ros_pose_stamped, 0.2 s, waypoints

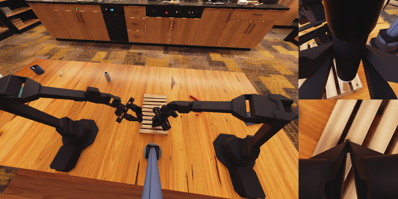R 149 4 46, -24 39 -89, 86 51 0, 2. L 144 82 162, -26 -89 -38, -96 28 0, 29. Camera -87 8 659, 58 6 -81, 11 -99 0
right_pose: {position: {x: 0.1491, y: 0.0039, z: 0.0460}, orientation: {x: -0.482, y: -0.843, z: -0.116, w: 0.207}}
right_gripper: {position: 0.0018}
left_pose: {position: {x: 0.1444, y: 0.0821, z: 0.1622}, orientation: {x: 0.498, y: -0.664, z: 0.335, w: 0.446}}
left_gripper: {position: 0.0291}

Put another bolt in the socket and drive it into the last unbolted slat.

right_pose: {position: {x: 0.1491, y: 0.0039, z: 0.0463}, orientation: {x: -0.482, y: -0.844, z: -0.115, w: 0.206}}
right_gripper: {position: 0.0005}
left_pose: {position: {x: 0.1437, y: 0.0829, z: 0.1661}, orientation: {x: 0.495, y: -0.667, z: 0.335, w: 0.444}}
left_gripper: {position: 0.0239}
